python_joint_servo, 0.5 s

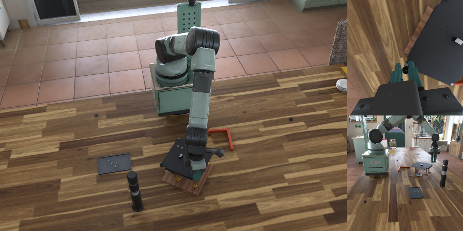R joints -15 51 -24 92 28 42 69, 535 -34 144, 1 0 -100, -100 0 -1, 18. Camera 1272 -223 1213, -71 11 -70, 18 98 -3
arm.servo_j([-0.269, 0.891, -0.414, 1.608, 0.487, 0.741, 1.204])
arm.gripper.move(0.018)

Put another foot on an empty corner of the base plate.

arm.servo_j([-0.262, 0.905, -0.407, 1.602, 0.487, 0.740, 1.194])
arm.gripper.move(0.015)
